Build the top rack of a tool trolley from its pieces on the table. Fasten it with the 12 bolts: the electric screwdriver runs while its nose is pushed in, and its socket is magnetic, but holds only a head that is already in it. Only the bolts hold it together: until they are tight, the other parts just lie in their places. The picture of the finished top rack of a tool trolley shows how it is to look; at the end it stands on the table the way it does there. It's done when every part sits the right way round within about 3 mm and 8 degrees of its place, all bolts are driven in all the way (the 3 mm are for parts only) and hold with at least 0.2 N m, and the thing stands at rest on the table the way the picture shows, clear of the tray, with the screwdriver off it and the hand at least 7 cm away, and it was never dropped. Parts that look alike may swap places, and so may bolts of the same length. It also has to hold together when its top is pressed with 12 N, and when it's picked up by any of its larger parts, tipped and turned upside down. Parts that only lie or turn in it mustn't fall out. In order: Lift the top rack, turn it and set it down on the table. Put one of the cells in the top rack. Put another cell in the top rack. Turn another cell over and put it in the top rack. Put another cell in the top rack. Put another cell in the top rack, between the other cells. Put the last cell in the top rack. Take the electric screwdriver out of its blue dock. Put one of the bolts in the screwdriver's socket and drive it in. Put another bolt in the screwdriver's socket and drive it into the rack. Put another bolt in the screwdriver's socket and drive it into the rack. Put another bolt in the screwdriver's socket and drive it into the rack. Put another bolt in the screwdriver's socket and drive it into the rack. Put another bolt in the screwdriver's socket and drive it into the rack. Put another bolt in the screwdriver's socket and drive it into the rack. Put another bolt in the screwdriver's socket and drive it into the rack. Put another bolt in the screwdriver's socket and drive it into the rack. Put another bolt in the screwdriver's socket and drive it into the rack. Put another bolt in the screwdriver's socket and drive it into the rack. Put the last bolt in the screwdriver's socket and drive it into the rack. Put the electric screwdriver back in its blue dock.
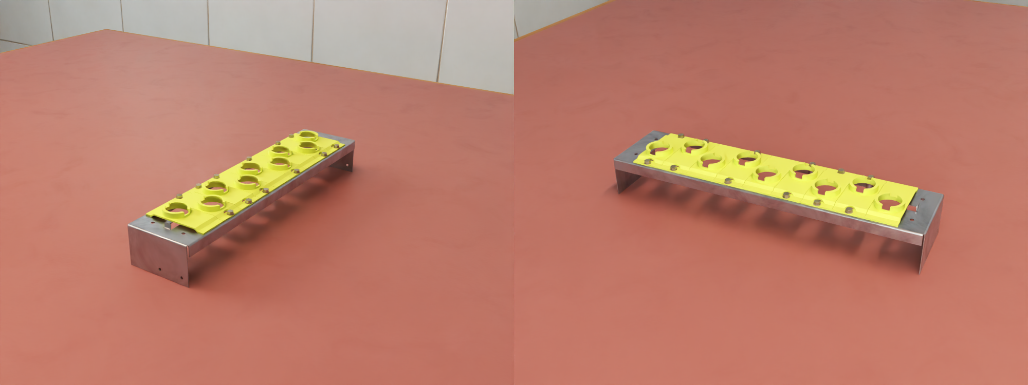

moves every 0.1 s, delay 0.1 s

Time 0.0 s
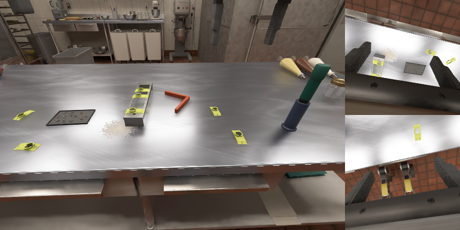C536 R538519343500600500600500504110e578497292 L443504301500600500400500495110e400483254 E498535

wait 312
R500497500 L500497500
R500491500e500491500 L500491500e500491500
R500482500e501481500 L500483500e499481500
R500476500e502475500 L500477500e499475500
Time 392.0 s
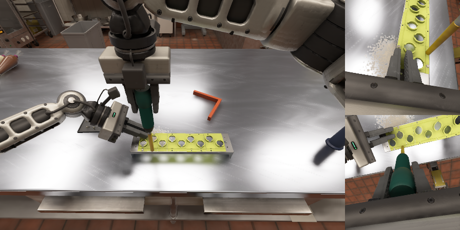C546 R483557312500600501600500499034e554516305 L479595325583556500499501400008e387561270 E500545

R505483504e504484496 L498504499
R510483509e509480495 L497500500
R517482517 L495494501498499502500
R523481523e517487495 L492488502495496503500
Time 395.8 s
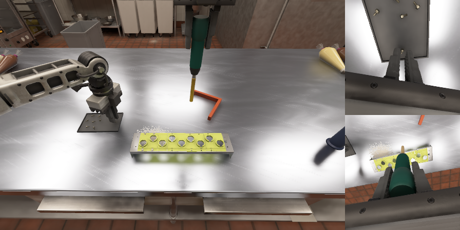C546 R513533340500600502600500499034e569498298 L444603349500600500534500594010e400543292 E500545

L499503500
L499504500
L499505499
L500505499
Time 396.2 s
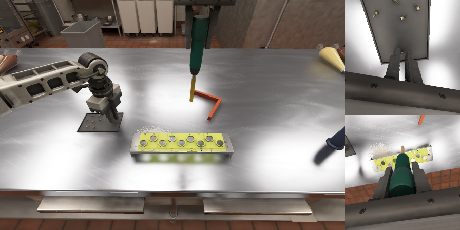C546 R513533340500600502600500499034e569498298 L443605349500600500534500594010e400544292 E500545

L500504500
L500504500
hold
hold
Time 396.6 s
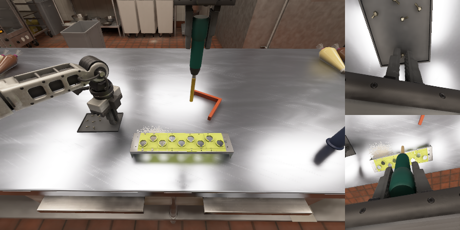C546 R513533340500600502600500499034e569498298 L443607349500600500534500594010e400545292 E500545

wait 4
L500501500500500500497
L500501500500500500507
L500500500500500500497
hold
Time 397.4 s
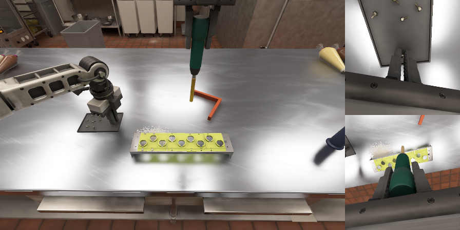C546 R513533340500600502600500499034e569498298 L443607349500600500534500594007e400545292 E500545

hold
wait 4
L500498500
L499495500
L495494499
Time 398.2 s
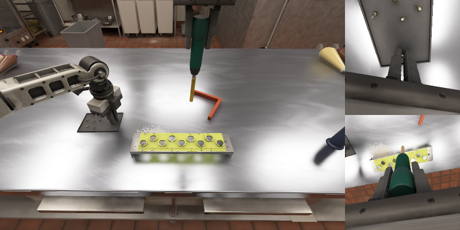C546 R513533340500600502600500499034e569498298 L443606349500600500534500594006e400544292 E500545

L492496498500499500500
L494500499
L497504500
L498505500
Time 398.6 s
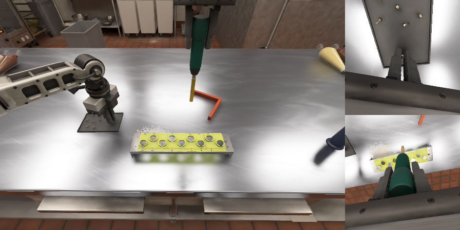C546 R513533340500600502600500499034e569498298 L441605349500600500533500594006e398544291 E500545

L499503499
L500502499
L500501500
hold
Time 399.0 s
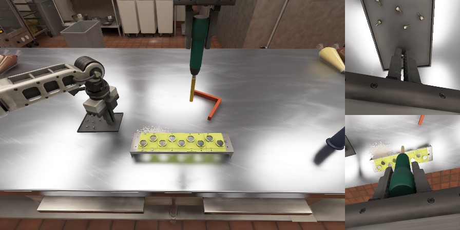C546 R513533340500600502600500499034e569498298 L440607348500600500533500594006e398544290 E500545

hold
hold
L500500500501500500506
hold
hold
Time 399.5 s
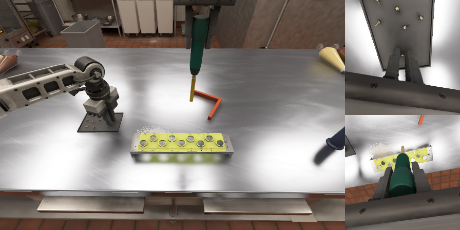C546 R513533340500600502600500499034e569498298 L440607349500600501533499594012e398544290 E500545

hold
L500499500500500500497
L501498499
L502496499
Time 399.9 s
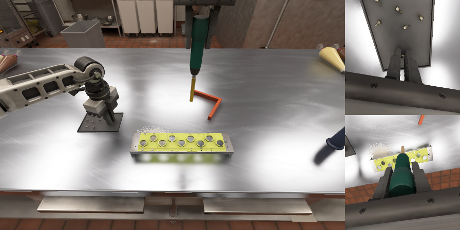C546 R513533340500600502600500499034e569498298 L440606349500600501533499594008e398544290 E500545

L503494499
L505494499
L506495498
L505496498
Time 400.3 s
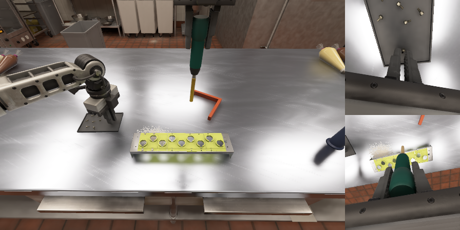C546 R513533340500600502600500499034e569498298 L442604348500600501533499594008e398544291 E500545

L503498499
hold
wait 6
L500501500
hold
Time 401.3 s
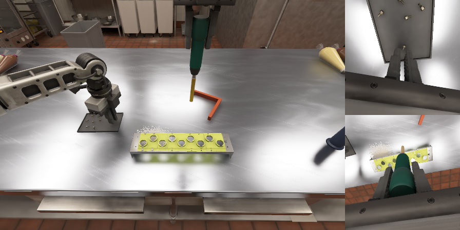C546 R513533340500600502600500499034e569498298 L443604348500600501533499594008e398543291 E500545

L500503500
L500504500
L500505500
L500505500
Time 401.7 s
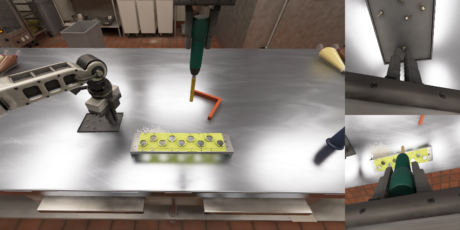C546 R513533340500600502600500499034e569498298 L443605348500600501533499594008e398544291 E500545

L500504500
L501503500
L501502500
L500501500
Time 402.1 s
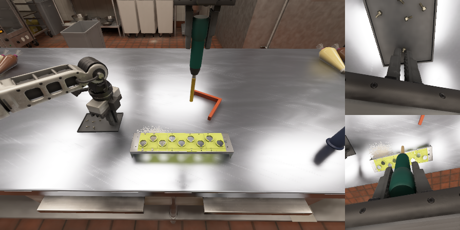C546 R513533340500600502600500499034e569498298 L443607348500600501533499594008e399545291 E500545

hold
hold
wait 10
L500500500500500500497
hold
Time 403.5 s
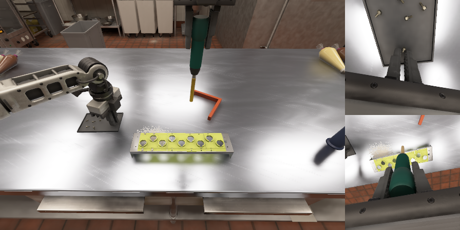C546 R513533340500600502600500499034e569498298 L443607348500600501533500594002e399545291 E500545

L500500500500500500497
hold
hold
L500498500500500500507
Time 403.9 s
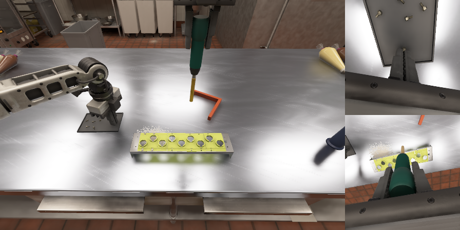C546 R513533340500600502600500499034e569498298 L443607348500600500533500594002e399545291 E500545

L500494500
L502488500500503499500
L505485500501507497500
L510485499503513494500
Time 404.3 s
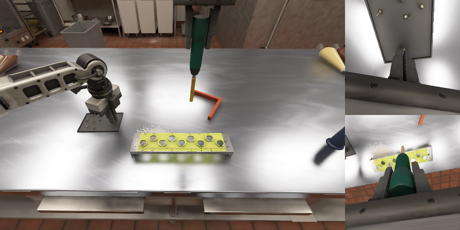C546 R513533340500600502600500499034e569498298 L444602348502600501538498593002e398543291 E500545

L515487498504519490500
L518490498504525487500
L521493498505530485500
L523495498507532484500
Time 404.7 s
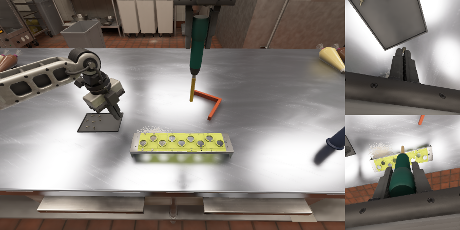C546 R513533340500600502600500499034e569498298 L452598347521598503567483572002e395544288 E500545

L523496497509532484500
L523494497512531484500
L523494498515530483500
L522494498516529484500
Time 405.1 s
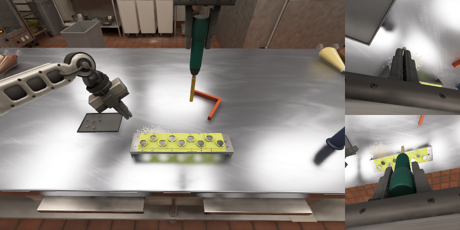C546 R513533340500600502600500499034e569498298 L462595346546588503584455529002e394548286 E500545

L522494497517528484500
L523493497519527484500
L522493497521526484500
R499497500 L522493497523524484500
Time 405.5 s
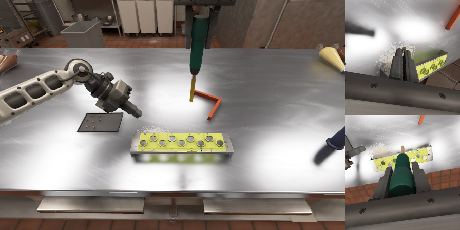C546 R513533340500600502600500499034e569498298 L472592344568573503572434479002e394554283 E500545

R499495500 L522493497525522484500
R500492500 L522492497527521484500
R501489500e497492496 L522492497527520484500
R500488500 L521493498528518484500
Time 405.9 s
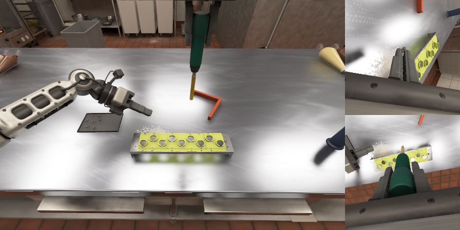C546 R513530340500600502600500499034e568496297 L482589343585553503541437434002e397563281 E500545

R498487500e495489495 L521493497530516484500
R496489500 L520492497531513484500
R494493500 L520492497531511484500
R492500500 L518493498529510485500
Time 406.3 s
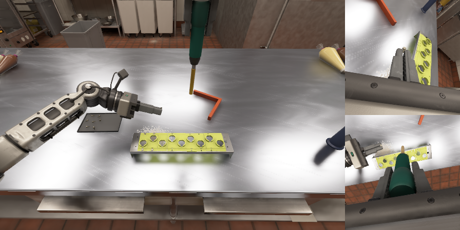C546 R512526340500600502600500499034e566493296 L490586342595532503515464408002e401570279 E500545

R490505500 L515494498526508487500
R488507500 L512495497520506490500
R487507500 L508497497513504493500
R486508499 L504498499507502497500
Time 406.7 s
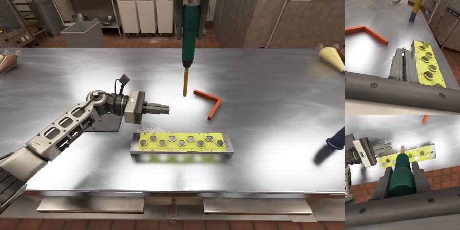C546 R507528340500600502600500499034e562494297 L496583341599514500501496400002e408578277 E500545

R487509499 L501500500502501499500
R487509500
R487508500
R488507500
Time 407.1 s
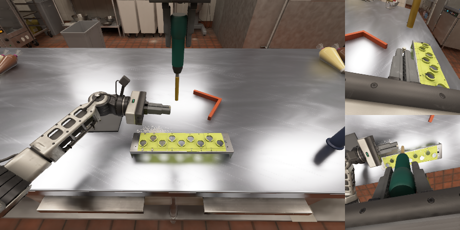C546 R501533340500600502600500499034e558495298 L497583341599512499499500400002e410579277 E500545

R490506500
R493504500
R495502500
R497501500
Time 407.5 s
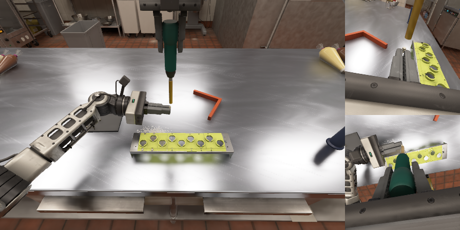C546 R497535340500600502600500499034e554497299 L497583341599512499499500400002e410579277 E500545

hold
hold
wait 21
R500501500
R500504500
